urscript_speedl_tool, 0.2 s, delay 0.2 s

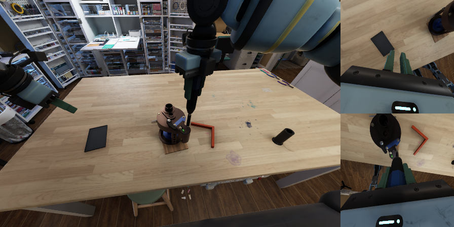R 72 209 300, 1 100 -2, 87 0 50, 32. L -338 256 283, 18 93 33, 88 -1 -48, 17. Base. Head -6 45. Camera 530, 0 71 71, 100 0 0

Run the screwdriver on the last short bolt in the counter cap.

speedl(in_tool([0.000, -0.001, 0.007, 0.00, 0.00, 0.00]), a=5) # right
rq_move(255) # right
speedl(in_tool([0.000, 0.000, 0.000, 0.00, 0.00, 0.00]), a=5) # left
rq_move(218) # left
set_base([0.000, 0.000, 0.00])
set_head([0.00, 0.00])
